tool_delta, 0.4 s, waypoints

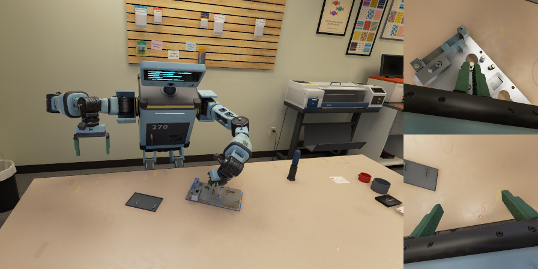R -442 500 926, 5 98 -17, -96 0 -27, 110. L 98 662 996, -36 77 52, 89 13 43, 8. Base. Camera 731, 3 38 92, 100 -7 0

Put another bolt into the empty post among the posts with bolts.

L497501503500500500498 B500500500
